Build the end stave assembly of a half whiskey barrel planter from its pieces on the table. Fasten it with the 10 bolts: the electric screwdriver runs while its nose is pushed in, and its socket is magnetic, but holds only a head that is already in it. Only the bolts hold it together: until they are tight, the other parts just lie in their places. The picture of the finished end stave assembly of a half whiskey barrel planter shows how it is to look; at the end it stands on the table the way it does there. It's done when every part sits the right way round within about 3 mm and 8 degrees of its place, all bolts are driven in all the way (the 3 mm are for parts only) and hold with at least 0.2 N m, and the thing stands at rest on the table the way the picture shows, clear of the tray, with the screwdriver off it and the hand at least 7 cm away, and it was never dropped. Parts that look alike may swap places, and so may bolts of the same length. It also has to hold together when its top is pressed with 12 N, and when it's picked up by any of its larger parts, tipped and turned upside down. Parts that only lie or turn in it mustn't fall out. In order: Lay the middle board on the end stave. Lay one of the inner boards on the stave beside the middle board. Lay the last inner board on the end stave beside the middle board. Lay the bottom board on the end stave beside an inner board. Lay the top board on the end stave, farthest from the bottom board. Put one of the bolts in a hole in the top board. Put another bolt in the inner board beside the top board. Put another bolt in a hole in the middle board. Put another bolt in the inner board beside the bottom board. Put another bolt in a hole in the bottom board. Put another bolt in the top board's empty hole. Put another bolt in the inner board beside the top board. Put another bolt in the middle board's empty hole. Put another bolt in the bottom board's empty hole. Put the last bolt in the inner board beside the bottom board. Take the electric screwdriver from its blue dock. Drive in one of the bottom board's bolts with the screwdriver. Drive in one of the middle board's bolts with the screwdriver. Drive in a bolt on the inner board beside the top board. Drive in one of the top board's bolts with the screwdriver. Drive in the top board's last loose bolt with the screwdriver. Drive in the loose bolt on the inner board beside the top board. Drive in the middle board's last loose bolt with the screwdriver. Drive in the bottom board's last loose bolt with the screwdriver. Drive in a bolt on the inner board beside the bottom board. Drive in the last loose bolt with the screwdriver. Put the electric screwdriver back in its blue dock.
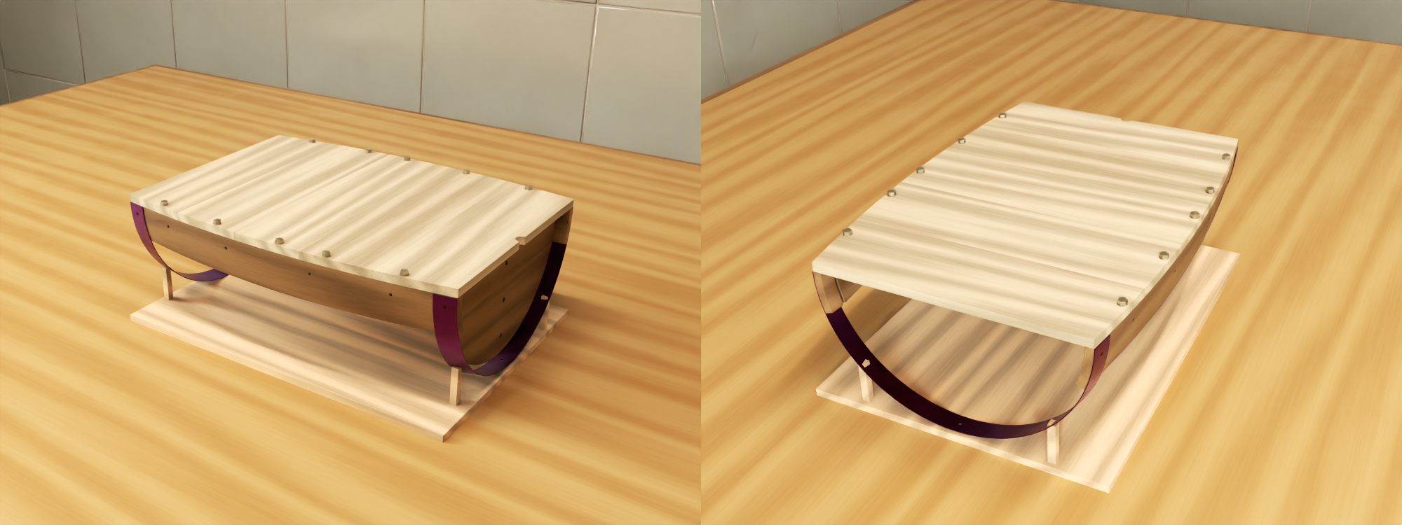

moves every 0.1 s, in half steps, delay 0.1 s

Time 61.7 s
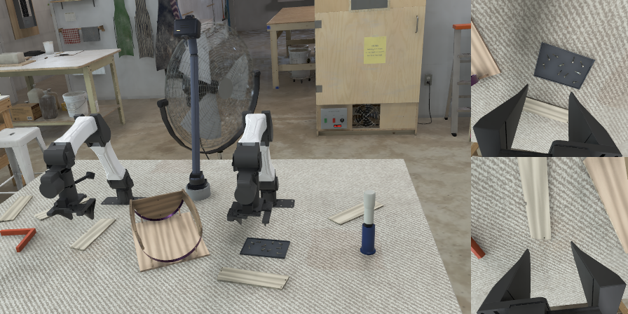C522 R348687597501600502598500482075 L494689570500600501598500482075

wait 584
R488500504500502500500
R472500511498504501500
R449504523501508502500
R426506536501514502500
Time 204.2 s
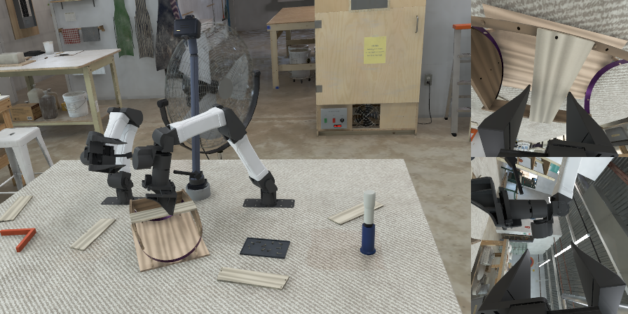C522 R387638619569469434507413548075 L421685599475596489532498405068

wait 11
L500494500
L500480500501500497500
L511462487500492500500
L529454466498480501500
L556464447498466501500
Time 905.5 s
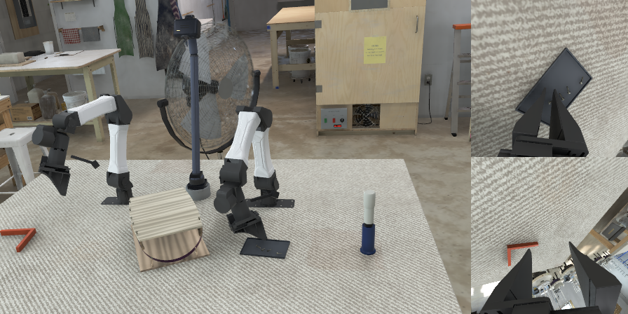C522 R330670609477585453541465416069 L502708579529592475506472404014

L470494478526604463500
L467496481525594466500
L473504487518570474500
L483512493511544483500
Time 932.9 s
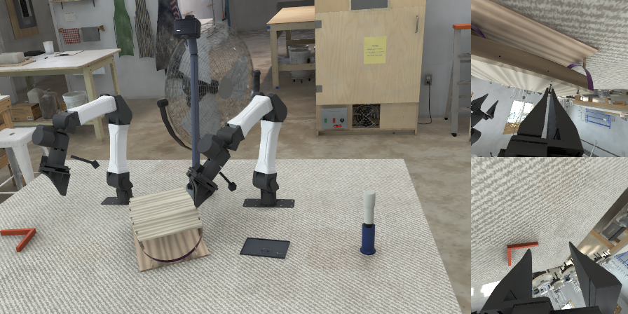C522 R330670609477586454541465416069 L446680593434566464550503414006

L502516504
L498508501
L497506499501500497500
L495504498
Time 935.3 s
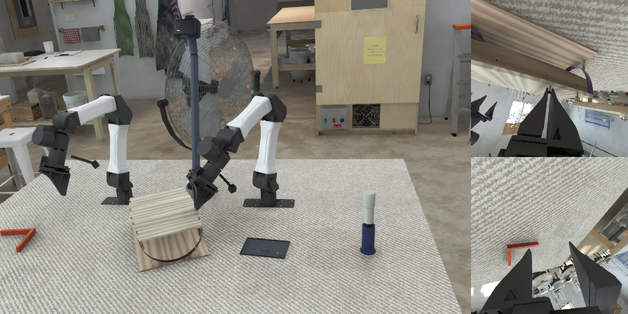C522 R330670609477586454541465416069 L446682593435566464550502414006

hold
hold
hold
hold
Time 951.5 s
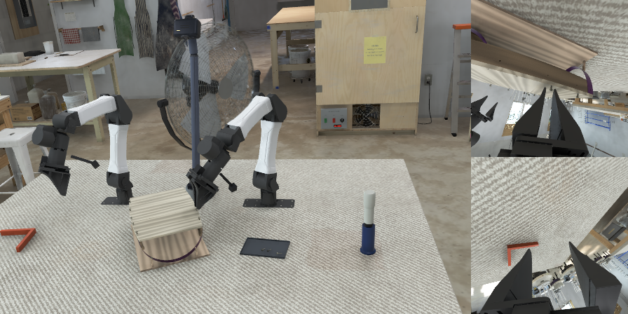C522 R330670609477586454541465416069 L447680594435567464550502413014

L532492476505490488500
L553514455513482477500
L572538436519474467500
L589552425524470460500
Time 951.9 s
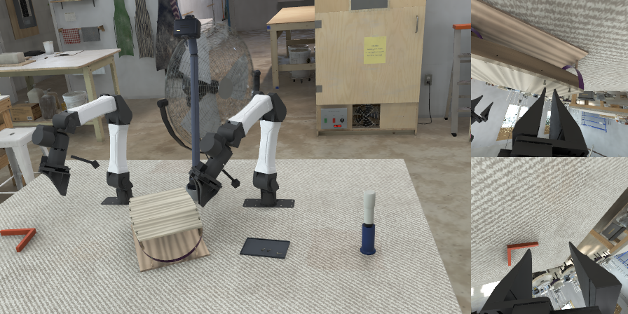C522 R330670609477586454541465416069 L453680589443573463556502417014

L598558424527468458500
L605560429530470459500
L613560439533470460500
L619558451535472460500
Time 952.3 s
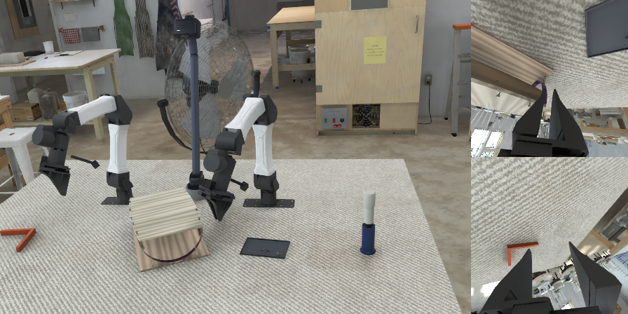C522 R330670609477586454541465416069 L469690576469590468570498429014

L620558462538474461500
L615554472538476466500
L602546483535480472500
L585538493529484478500
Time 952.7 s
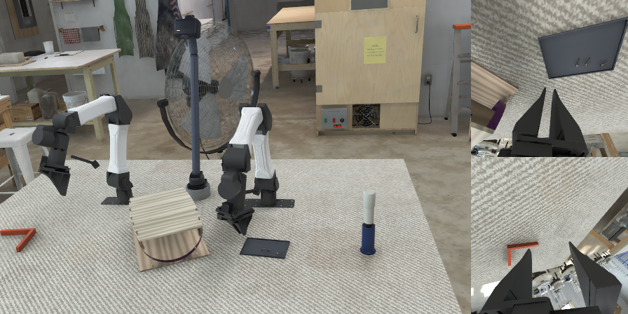C522 R330670609477586454541465416069 L489700570494599485580496440014

L564530497521490484500
L542530498515494490500
L524532498
L512536501
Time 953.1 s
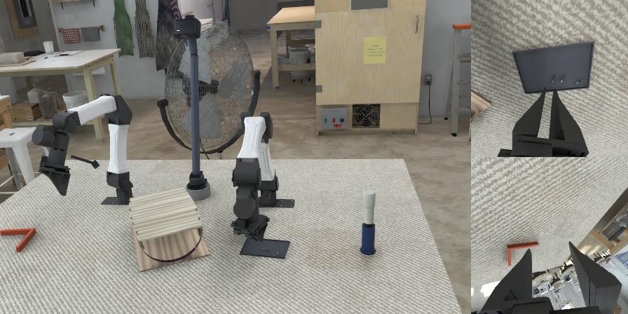C522 R330670609477586454541465416069 L499705569503600497583496444014

L505534502
L504528503
hold
hold
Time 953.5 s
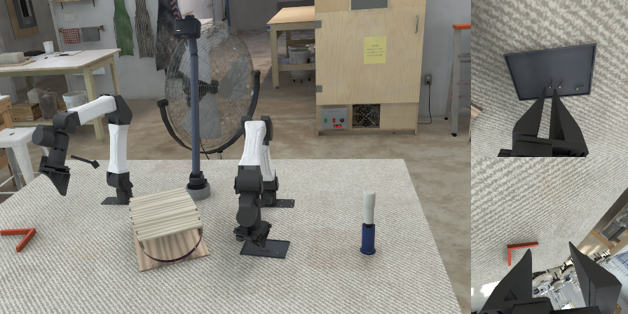C522 R330670609477586454541465416069 L500710569503600498583496444014

L504506503
hold
hold
hold
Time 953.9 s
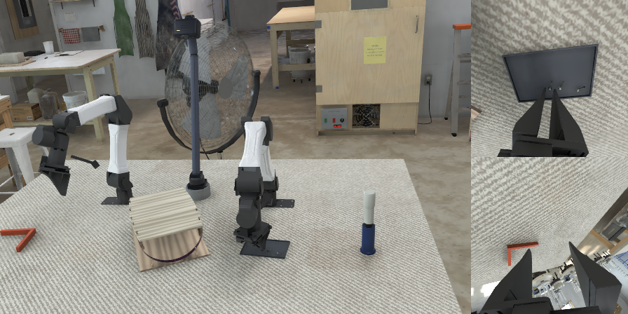C522 R330670609477586454541465416069 L500710569503600498583496444014

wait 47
L503504501501500497497
L500508500501504497500
L496512500502508499507
L494514501502508499500
L496516502
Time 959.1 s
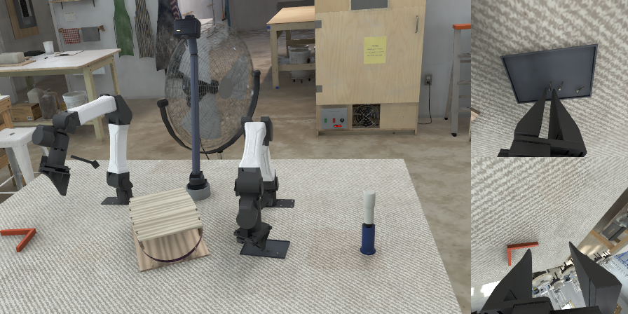C522 R330670609477586454541465416069 L499711569504600498582496442011

L498516501
L499516503
hold
hold
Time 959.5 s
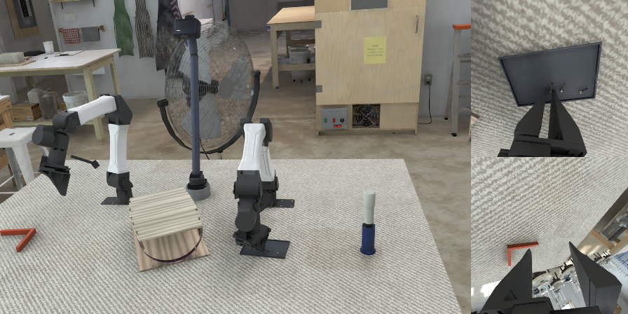C522 R330670609477586454541465416069 L499713569504600498581496441011

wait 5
L499508503502502499497
L500506500500502500506
L500502500501500502497
hold
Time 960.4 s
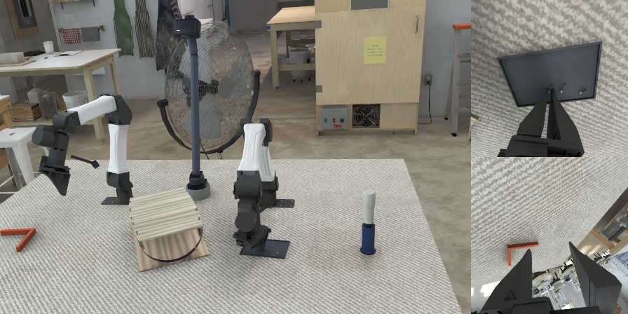C522 R330670609477586454541465416069 L499713569504600498581495441007

hold
hold
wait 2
L500502500500500500506
hold
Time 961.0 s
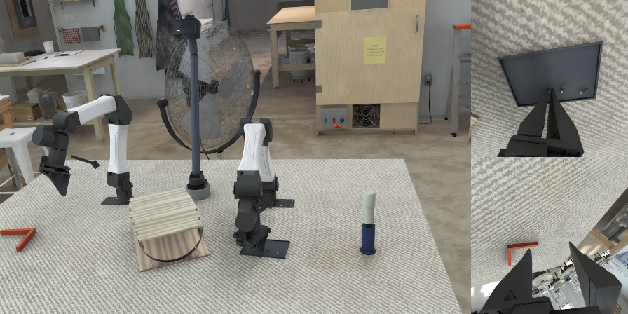C522 R330670609477586454541465416069 L499713569504600498581496441006

L500502500
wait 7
L500492500
L499478498498502501500
L497472499498522501500
L496476502499550498500
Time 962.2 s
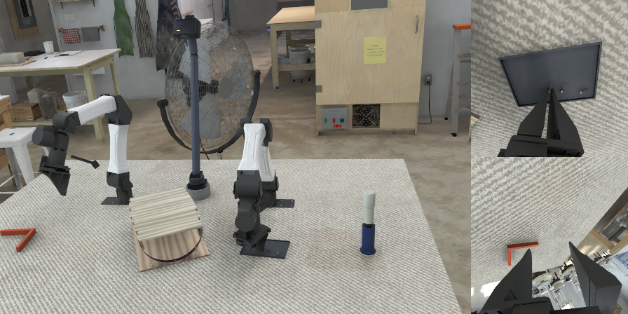C522 R330670609477586454541465416069 L499711569504600498580496440006

L493484504499578498500
L490490510501598497500
L493496513503598496500
L495504512503590496500
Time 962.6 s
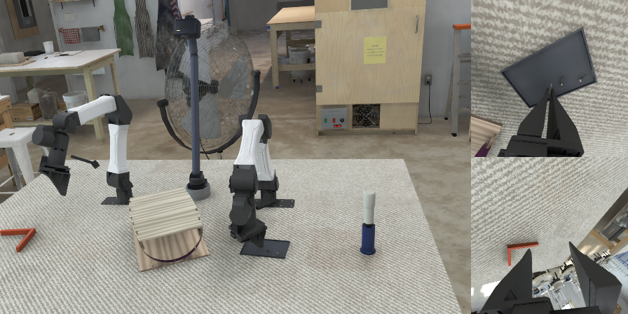C522 R330670609477586454541465416069 L498709570504600497545495411006

L498514508503566496500
L498522505
L499522503502514499500
L500514500
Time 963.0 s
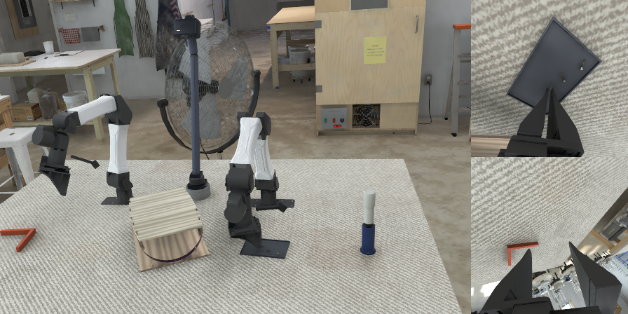C522 R330670609477586454541465416069 L497712572504600497512497401006

L500506500
L500502500500500500515
L500502500500500500508
hold
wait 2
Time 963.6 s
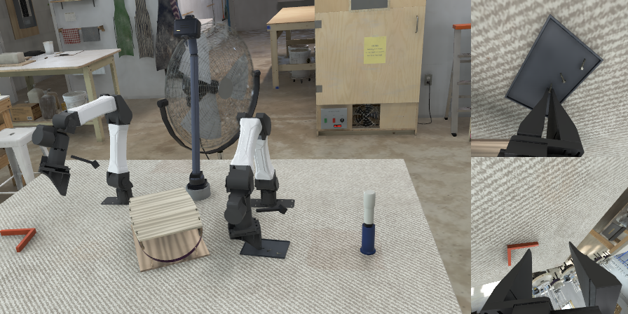C522 R330670609477586454541465416069 L497712571504600497512496401006

hold
hold
L500494500501500497500
L500482500500500496500
L502478499503498476500
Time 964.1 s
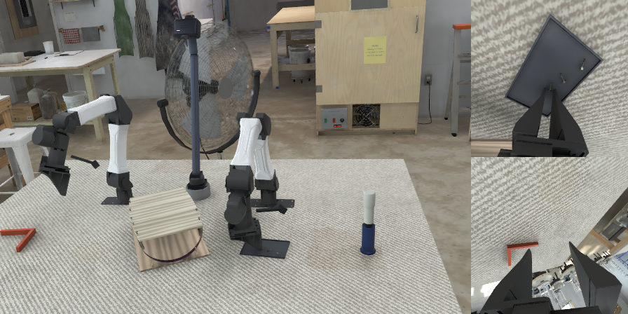C522 R330670609477586454541465416069 L497712572505600497512497401014

L503482501508498448500
L500490500509500436500
L499496498505502443500
L501496497501502461500
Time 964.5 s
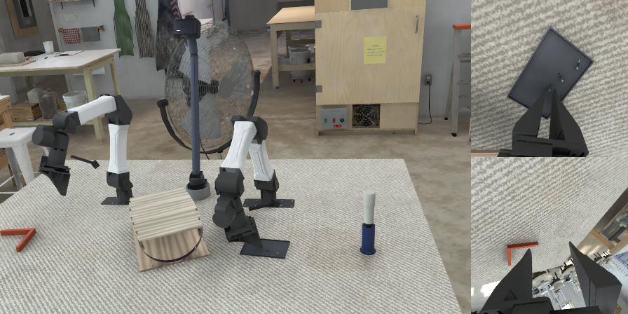C522 R330670609477586454541465416069 L498709572531595501511498401014

hold
hold
hold
L499500498499500498500
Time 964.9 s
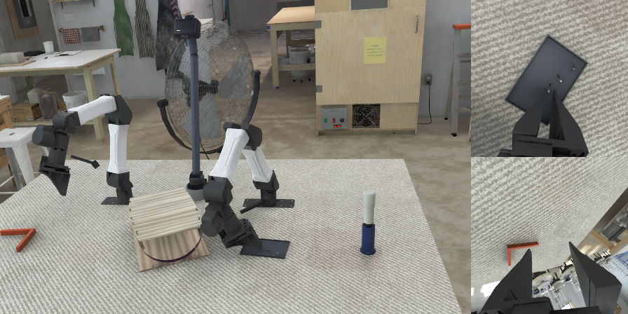C522 R330670609477586454541465416069 L498709572543590501510496401014

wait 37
L500504500499504498500
L500508500497508499500
L501516502500508500500
L504518503502504499500
L501514502
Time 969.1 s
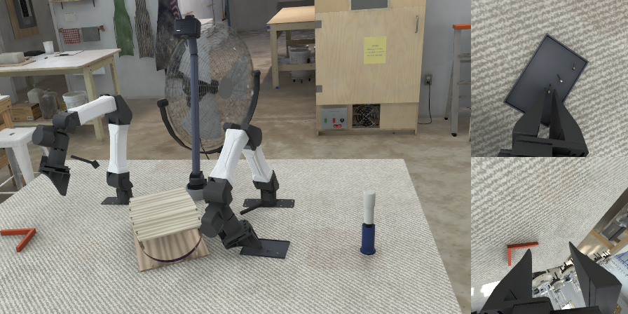C522 R330670609477586454541465416069 L498711572543590500507496400014

L498514501
L501510502501500502500
L501504502
L498504501501500502497
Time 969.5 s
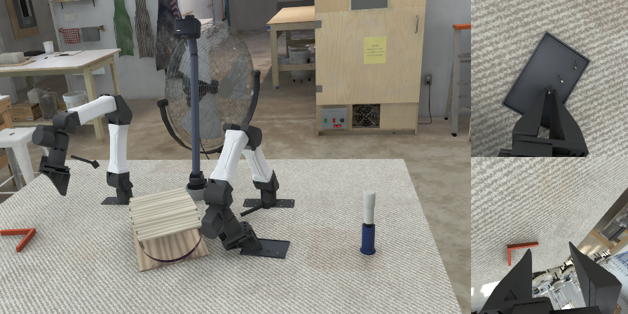C522 R330670609477586454541465416069 L498712572543590499507496400014

hold
L498504501501500502497
hold
L498504501501500502497
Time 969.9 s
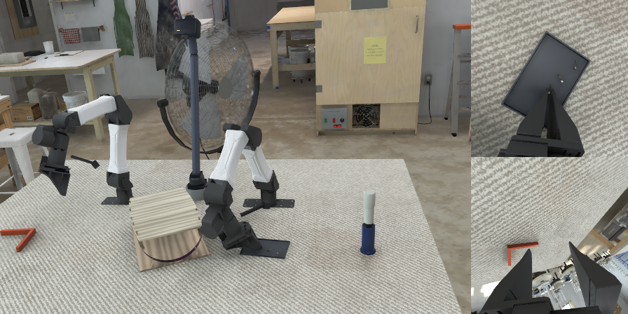C522 R330670609477586454541465416069 L498711572543590499507496400007

hold
hold
L498504501501500502506
hold
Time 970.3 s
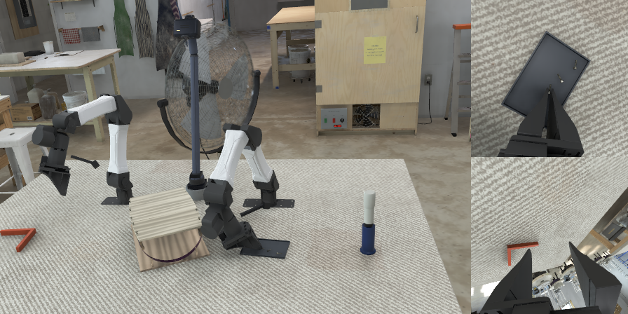C522 R330670609477586454541465416069 L498712572543590499507496400006

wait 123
L498502501
L498488501
L494470501497498504500
L476452511489496513500
L457440521479492525500
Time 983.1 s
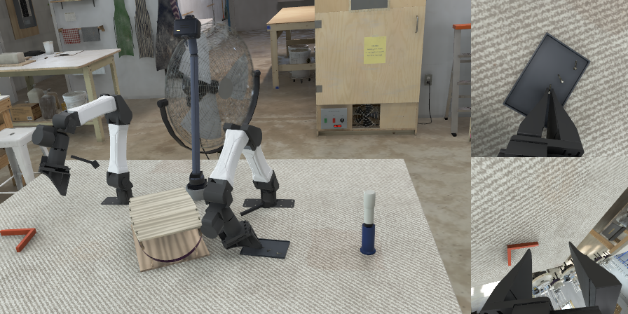C522 R330670609477586454541465416069 L498709572542591499508496400006

L434428538472490536500
L422422554468488547500
L418418567470486553500
L418418576473488555500
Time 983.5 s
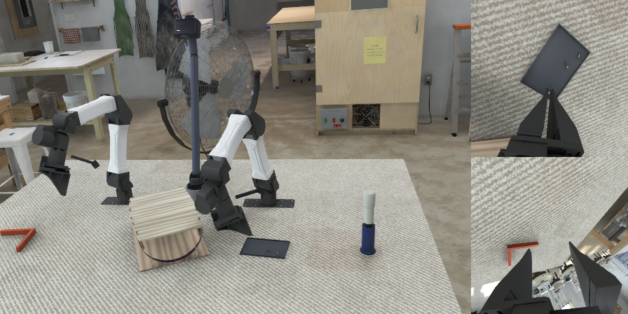C522 R330670609477586454541465416069 L486697578521597485516481403006

L419426582478490560500
L418434583480492563500
L407450576484494568500
L393464563489498572500
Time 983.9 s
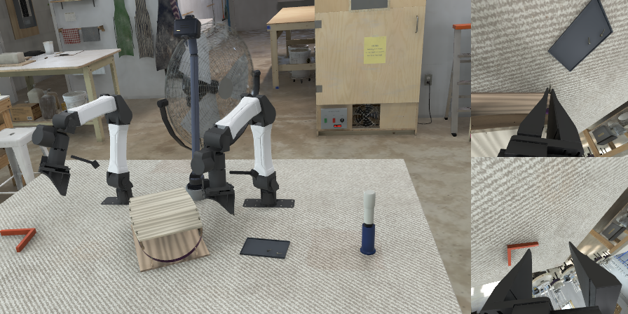C522 R330670609477586454541465416069 L472684591488595472530476408006

L380470556494502574500
L379468554498506572500
L392464552501508565500
L410464549503510555500
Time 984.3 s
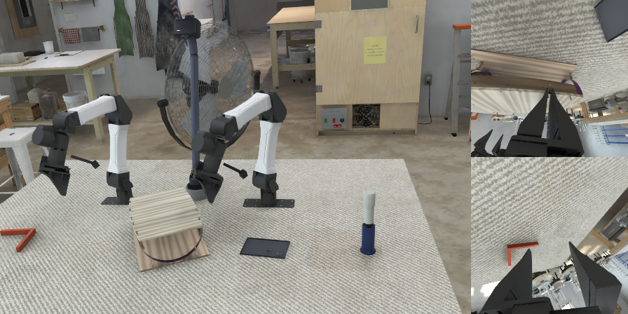C522 R330670609477586454541465416069 L452679601449580469537488408006

L438474541504510541500
L458484532504508528500
L476500522502504517500
L486512512
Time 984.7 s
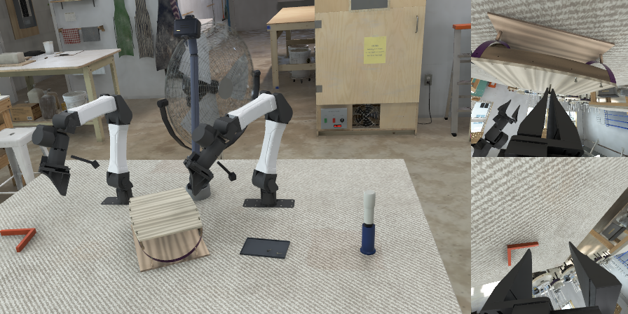C522 R330670609477586454541465416069 L442674607431567473534498406006

L493520508
L496520505
L497514504
hold
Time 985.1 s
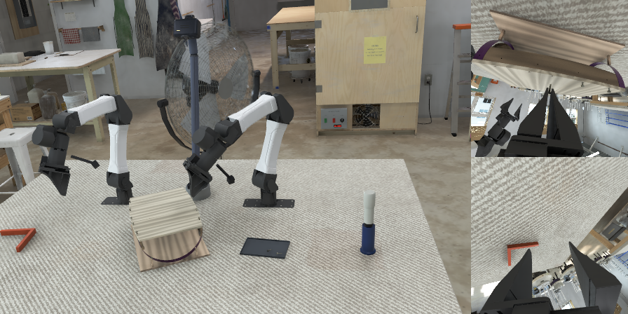C522 R330670609477586454541465416069 L441678608429566473534499406006

hold
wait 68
L498502501
L504508500501500502500
L506512499502500504500
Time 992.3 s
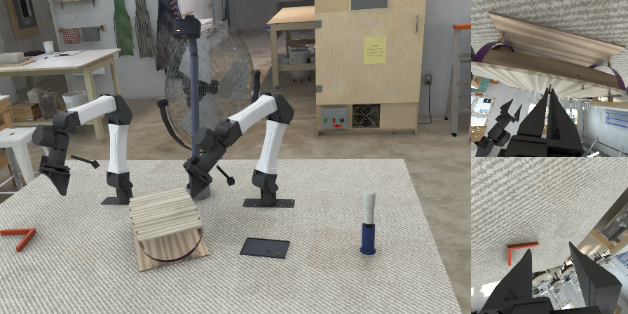C522 R330670609477586454541465416069 L441678608429566473534499406006

L506512499
L504512500503498501500
L504512503501500497500
L504510503501500497500
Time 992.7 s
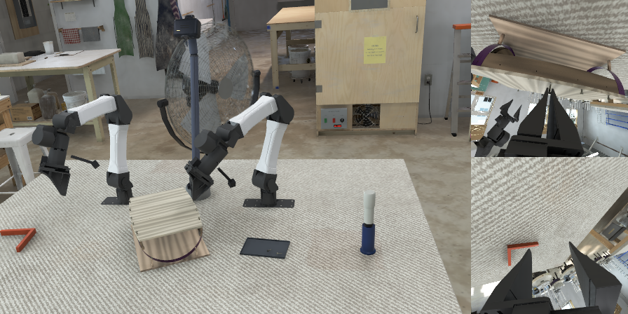C522 R330670609477586454541465416069 L442681608429566474534500406006

L499506498
L495506498501500497500
L494506497
L494506497
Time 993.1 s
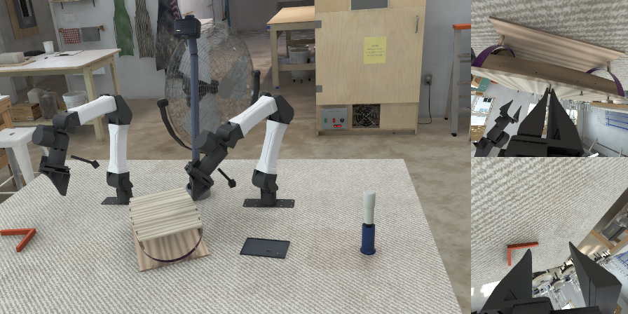C522 R330670609477586454541465416069 L441681608429566474534500406006

L495506498
L501510502503498496500
L515518508505498493500
L525524512506500490500
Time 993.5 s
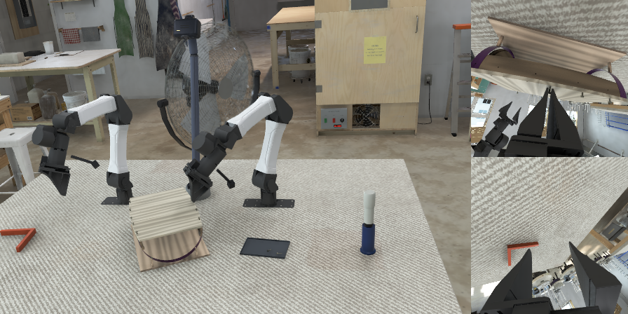C522 R330670609477586454541465416069 L441682608430567475534500406006

L524524514506500490500
hold
hold
hold
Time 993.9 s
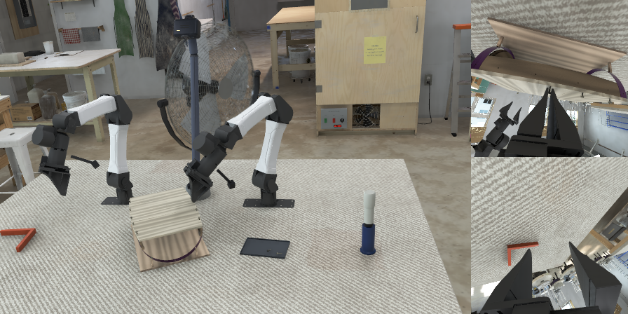C522 R330670609477586454541465416069 L441682608430567475534500406006

hold
hold
hold
hold
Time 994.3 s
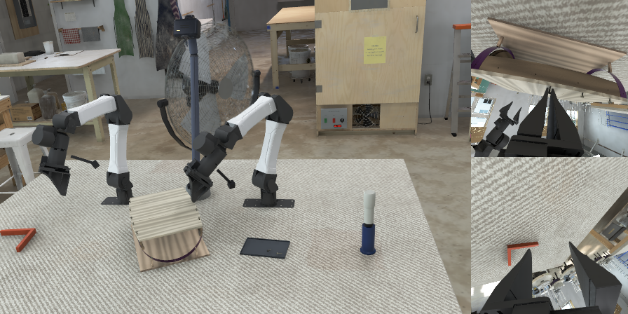C522 R330670609477586454541465416069 L441682608430567475534500406006

hold
hold
hold
hold
hold
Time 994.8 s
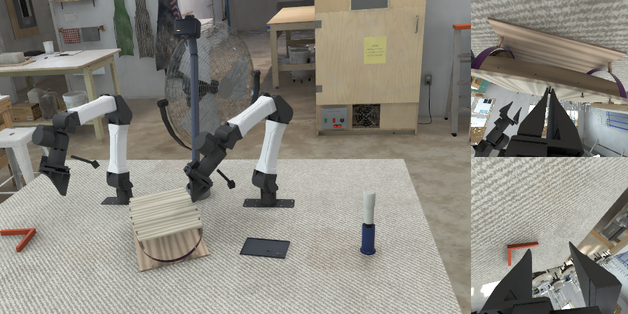C522 R330670609477586454541465416069 L441682608430567475534500406006

hold
hold
hold
hold
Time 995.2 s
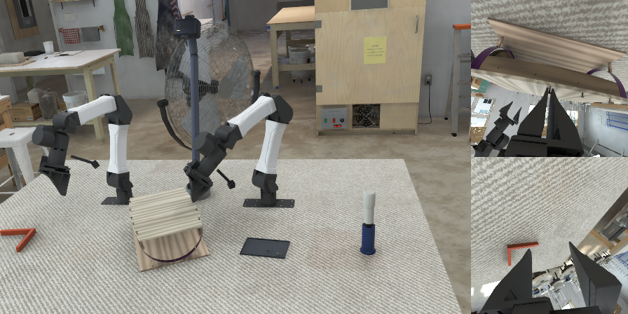C522 R330670609477586454541465416069 L441682608430567475534500406006

hold
hold
hold
hold
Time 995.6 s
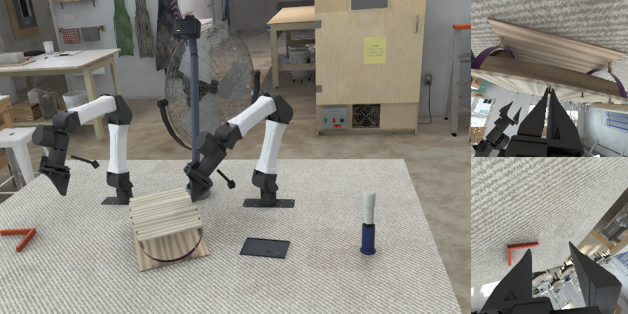C522 R330670609477586454541465416069 L441682608430567475534500406006

hold
hold
hold
hold
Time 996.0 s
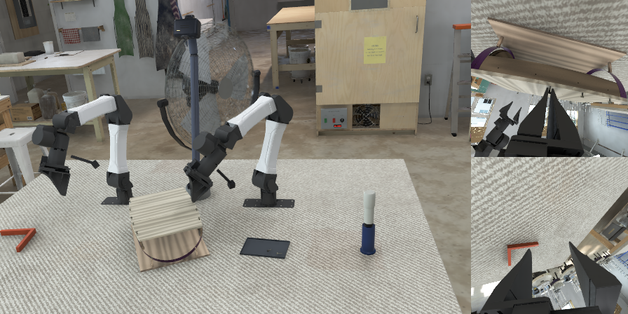C522 R330670609477586454541465416069 L441682608430567475534500406006

hold
hold
hold
hold
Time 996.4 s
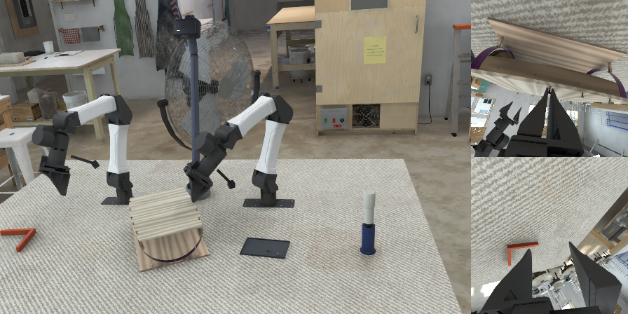C522 R330670609477586454541465416069 L441682608430567475534500406006

hold
hold
hold
hold
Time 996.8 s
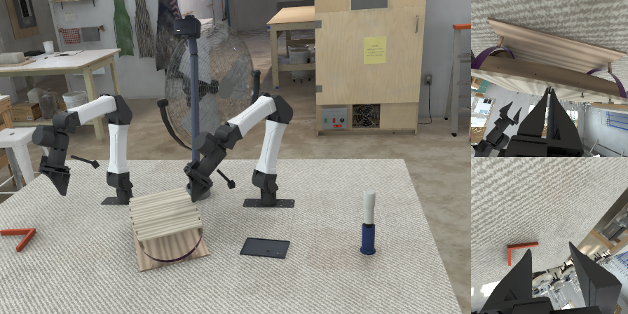C522 R330670609477586454541465416069 L441682608430567475534500406006

hold
L523524513508498489515
L515516510505500493508
L502502504501502497500
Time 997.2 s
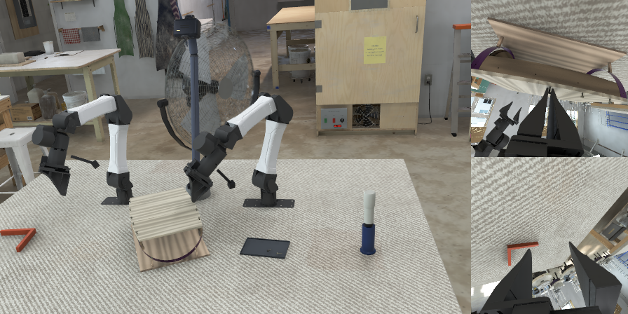C522 R330670609477586454541465416069 L441682608430567475534500406021

L496496497498500501500
hold
hold
hold
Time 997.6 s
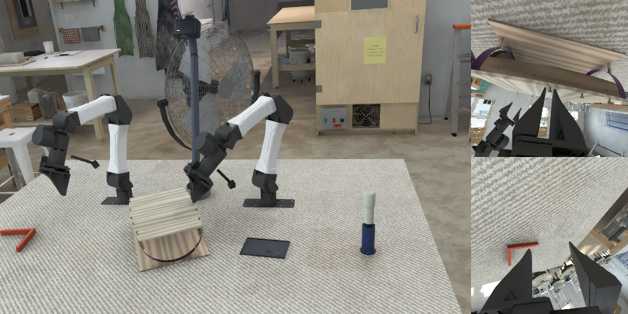C522 R330670609477586454541465416069 L441682608430567475534500406014

hold
hold
hold
hold
